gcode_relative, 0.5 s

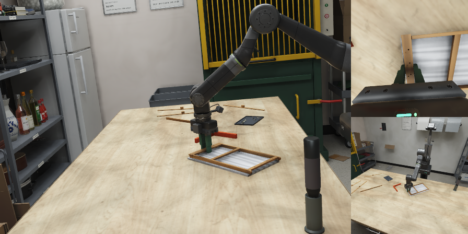R 689 -100 778, -1 0 -100, -70 71 1, 21. Base. Camera 600 1512 1312, 12 -96 -24, -99 -10 -11

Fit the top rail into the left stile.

G91 G1 X-0.5 Y1.2 Z-0.1 A0.2 B0.3 C0.4 S19.0
